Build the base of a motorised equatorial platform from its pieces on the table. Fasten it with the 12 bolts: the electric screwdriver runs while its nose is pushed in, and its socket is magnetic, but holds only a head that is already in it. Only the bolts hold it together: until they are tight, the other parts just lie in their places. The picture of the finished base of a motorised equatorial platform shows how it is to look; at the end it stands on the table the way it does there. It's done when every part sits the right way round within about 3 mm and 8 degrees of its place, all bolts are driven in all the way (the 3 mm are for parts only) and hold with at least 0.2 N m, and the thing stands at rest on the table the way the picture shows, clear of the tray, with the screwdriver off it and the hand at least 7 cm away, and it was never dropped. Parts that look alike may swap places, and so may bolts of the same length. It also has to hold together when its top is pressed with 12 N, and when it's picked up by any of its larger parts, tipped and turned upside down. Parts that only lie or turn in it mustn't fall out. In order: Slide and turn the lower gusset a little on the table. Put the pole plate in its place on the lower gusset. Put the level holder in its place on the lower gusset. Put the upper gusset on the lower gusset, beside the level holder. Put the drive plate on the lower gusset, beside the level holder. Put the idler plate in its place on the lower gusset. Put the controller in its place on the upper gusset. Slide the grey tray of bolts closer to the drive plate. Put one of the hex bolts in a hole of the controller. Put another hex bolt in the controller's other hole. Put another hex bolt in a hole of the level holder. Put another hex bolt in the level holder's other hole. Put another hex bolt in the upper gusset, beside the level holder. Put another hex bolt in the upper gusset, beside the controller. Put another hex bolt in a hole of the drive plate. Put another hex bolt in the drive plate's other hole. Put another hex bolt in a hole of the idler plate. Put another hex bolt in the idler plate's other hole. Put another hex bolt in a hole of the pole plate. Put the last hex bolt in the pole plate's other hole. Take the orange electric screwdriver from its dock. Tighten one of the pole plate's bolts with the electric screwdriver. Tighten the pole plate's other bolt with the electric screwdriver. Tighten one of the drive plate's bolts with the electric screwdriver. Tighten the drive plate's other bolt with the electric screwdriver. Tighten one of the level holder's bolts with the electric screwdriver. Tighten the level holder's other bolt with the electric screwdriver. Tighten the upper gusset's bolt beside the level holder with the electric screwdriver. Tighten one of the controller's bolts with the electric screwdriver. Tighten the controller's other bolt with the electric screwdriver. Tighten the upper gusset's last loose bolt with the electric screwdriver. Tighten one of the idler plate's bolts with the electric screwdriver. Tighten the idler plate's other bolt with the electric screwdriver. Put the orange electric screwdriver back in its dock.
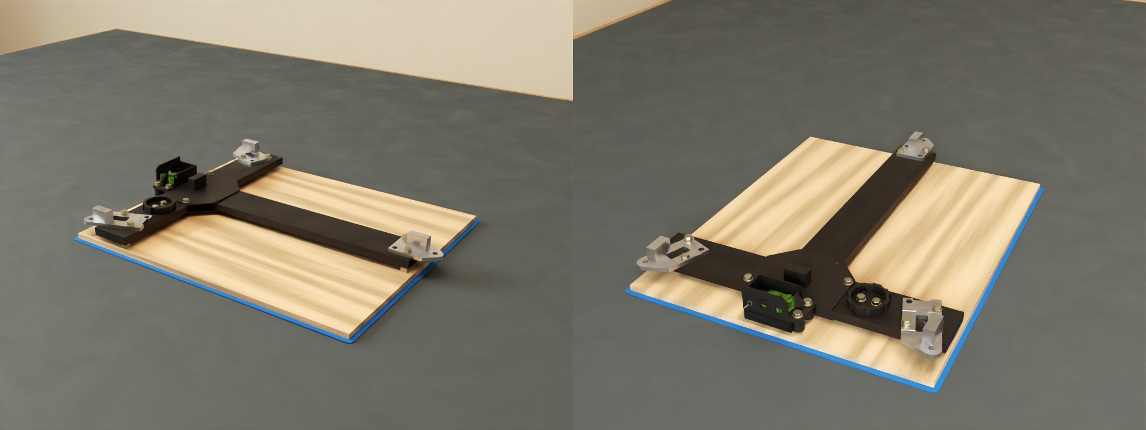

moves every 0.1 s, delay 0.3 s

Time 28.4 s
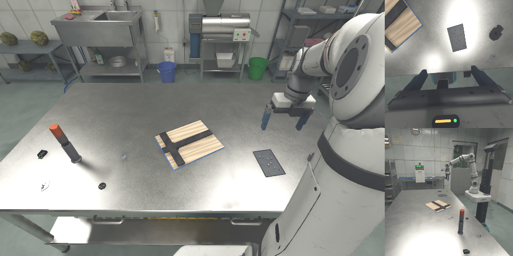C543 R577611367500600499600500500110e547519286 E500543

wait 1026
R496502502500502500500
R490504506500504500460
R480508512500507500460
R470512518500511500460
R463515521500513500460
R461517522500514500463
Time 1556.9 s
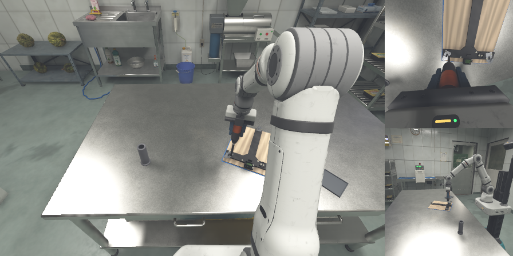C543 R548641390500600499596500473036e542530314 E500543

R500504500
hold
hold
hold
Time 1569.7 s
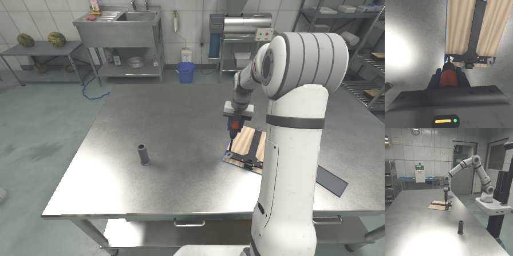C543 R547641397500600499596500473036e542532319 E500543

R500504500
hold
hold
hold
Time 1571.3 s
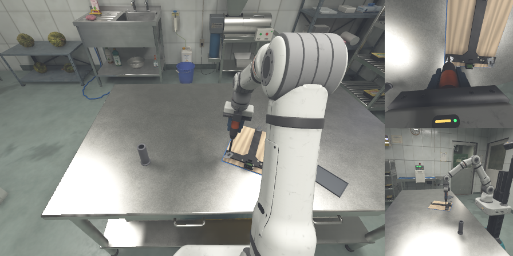C543 R547642397500600499596500473036e542532319 E500543

hold
hold
hold
R500504500
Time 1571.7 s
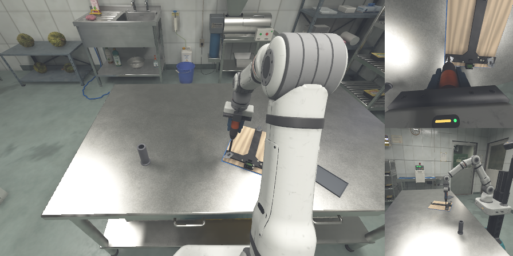C543 R547642397500600499596500473036e542533319 E500543

hold
hold
hold
hold
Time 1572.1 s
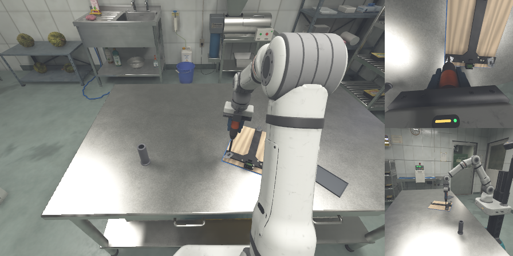C543 R547642397500600499596500473036e542533319 E500543

hold
hold
hold
R500504500
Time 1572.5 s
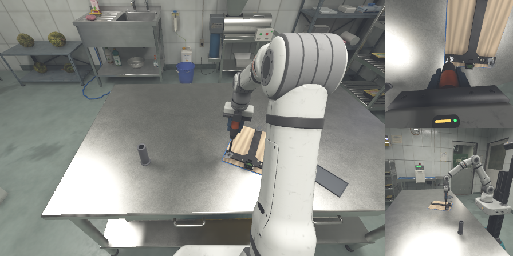C543 R547642397500600499596500473036e542533319 E500543

hold
hold
hold
hold
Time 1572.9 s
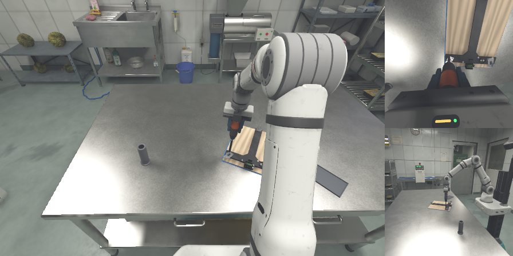C543 R547642397500600499596500473036e542533319 E500543

hold
hold
hold
hold
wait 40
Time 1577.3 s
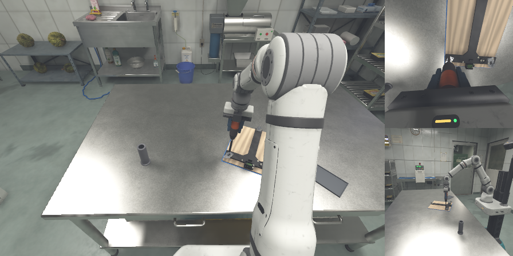C543 R547642397500600499596500473036e542533319 E500543

hold
hold
hold
hold
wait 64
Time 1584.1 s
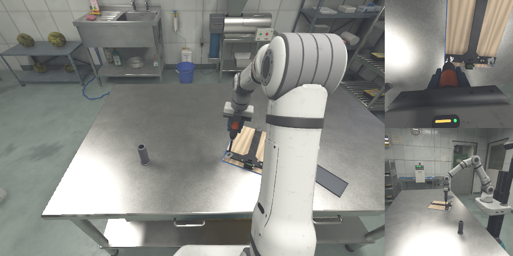C543 R547642397500600499596500473036e542533319 E500543

hold
hold
hold
hold
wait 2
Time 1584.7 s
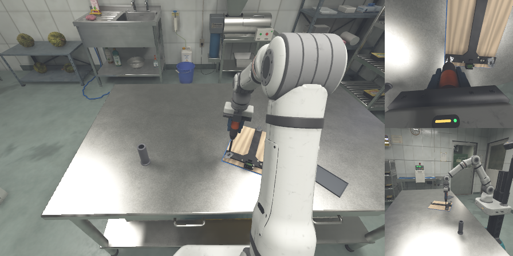C543 R547642397500600499596500473036e542533319 E500543

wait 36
R500502500
R500500500
R500497500
R500492500
R498486500
R494481499
R485483498
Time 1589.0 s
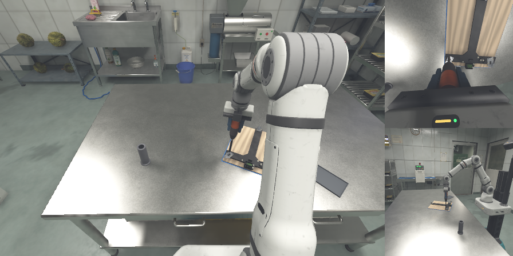C543 R547641397500600499596500473036e542532318 E500543

R472485496
R461486495
R455485494
R452486495
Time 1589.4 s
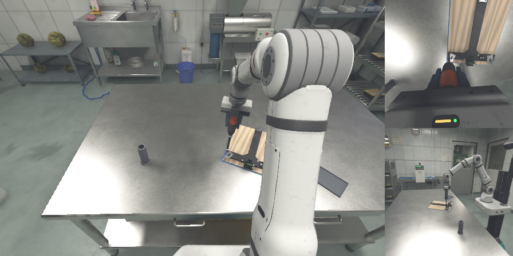C543 R542635396500600499596500473036e540530315 E500543

R450486495
R451486495
R452486494
R452487494
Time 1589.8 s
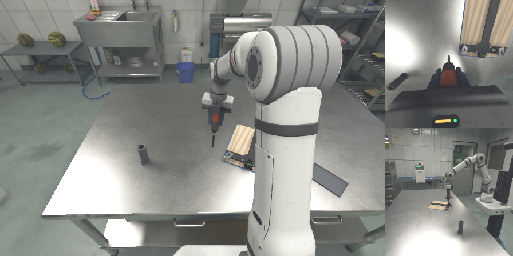C543 R522629394500600499596500473036e533528312 E500543

R451487494
R451486495
R451486494
R452487494
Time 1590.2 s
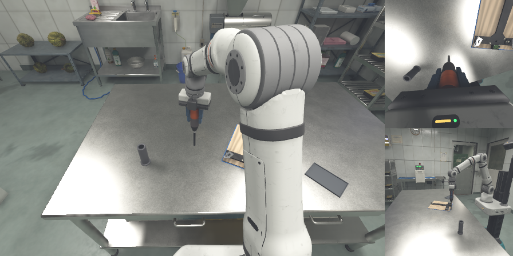C543 R498622391500600499596499473036e524528309 E500543

R452487494
R453487495
R454488495
R457490495
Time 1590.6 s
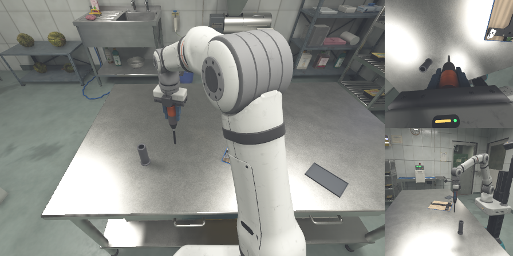C543 R477617389500600499596499473036e516530309 E500543

R461493495
R466496495
R469500496
R473502497
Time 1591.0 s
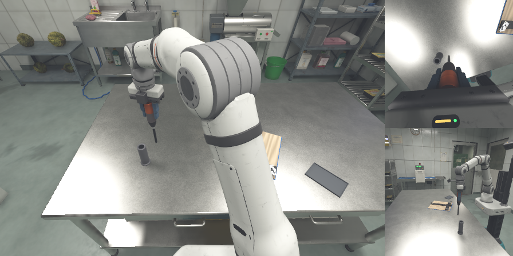C543 R458613386500600499596499473036e507534311 E500543

R480502498
R489501498
R496500499
hold
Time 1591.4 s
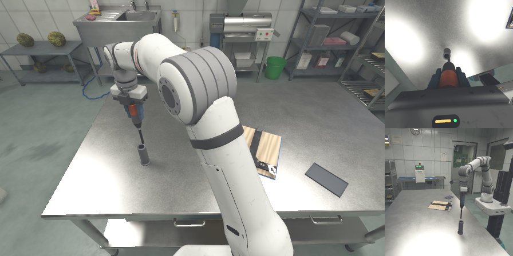C543 R447614385500600499596499473036e502536312 E500543

hold
hold
hold
hold
hold
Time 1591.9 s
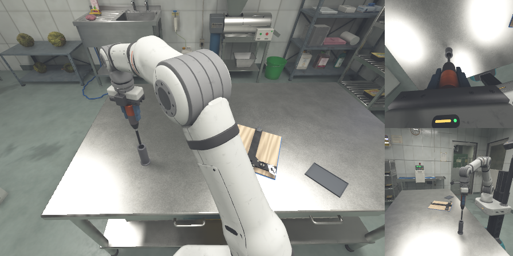C543 R445614385500600499596500473036e501538313 E500543

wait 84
R500501500
R500505500
R500511500
R500516500
R500521500
R500525500
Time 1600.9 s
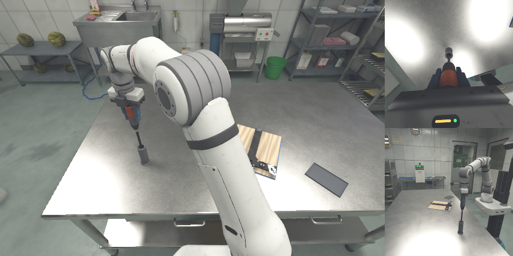C543 R445616385500600499596500473036e500538313 E500543

R501529500
R501531499
R501530499
R500527499
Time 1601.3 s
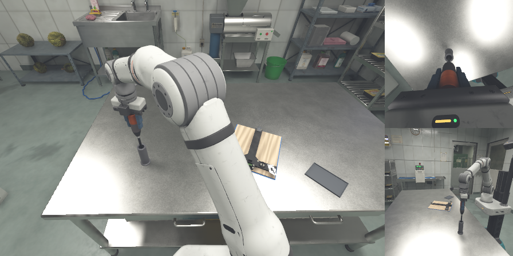C543 R445627385500600499596500473036e499540315 E500543

R500521500
R500515500
R500509500
R500507499
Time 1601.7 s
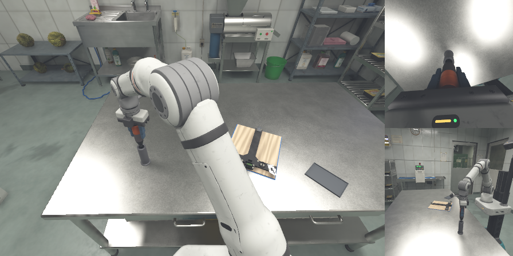C543 R445640385500600499596500473036e497543318 E500543

R500505500
R500503500
hold
hold
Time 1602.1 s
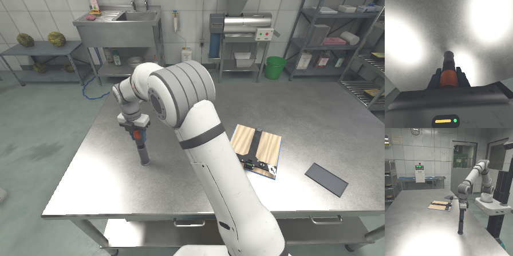C543 R445645385500600499596500473036e496545319 E500543

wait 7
R500500500500500500514
hold
hold
hold
hold
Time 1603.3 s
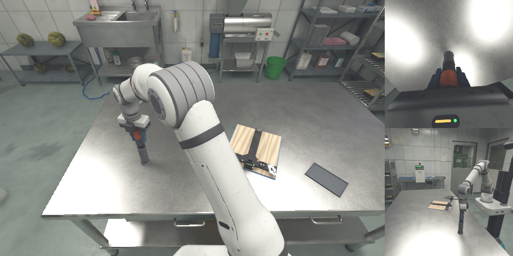C543 R445645385500600498596500473036e495545320 E500543

hold
R500498500
R500493500
R500486500
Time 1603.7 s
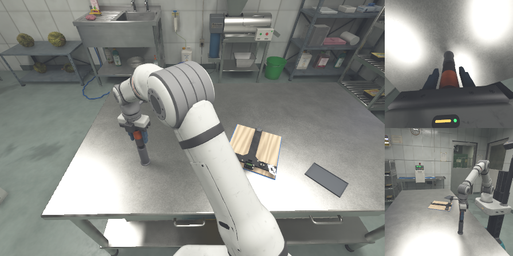C543 R445645385500600498596500473050e495545320 E500543

R500477500
R500471499
R500468499
R500468500
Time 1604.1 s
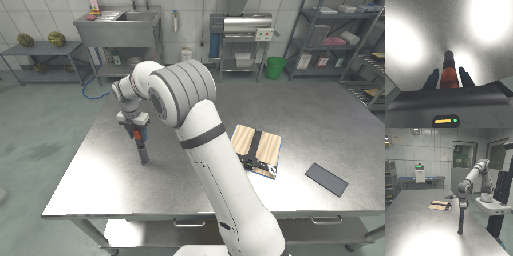C543 R445640385500600498596500473050e497543318 E500543

R500469501
R500474500
R500482500
R500489500
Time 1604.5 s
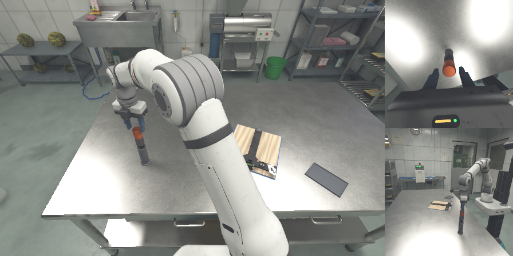C543 R445627385500600499596500473050e498540316 E500543

hold
hold
hold
hold
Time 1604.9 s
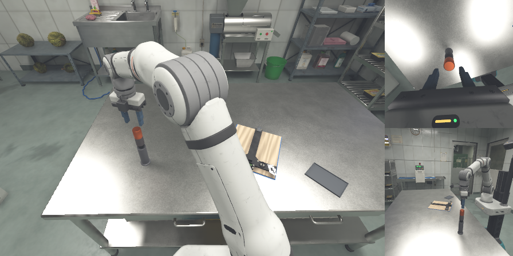C543 R445620385500600498596500473050e500539314 E500543

hold
hold
hold
hold
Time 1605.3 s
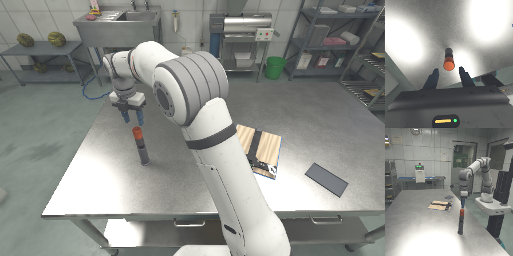C543 R445620385500600498596500473050e500539314 E500543

hold
hold
hold
hold
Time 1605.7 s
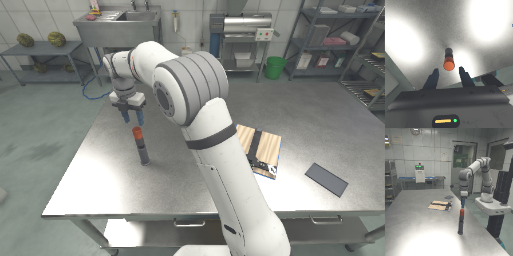C543 R445620385500600498596500473050e500539314 E500543

done
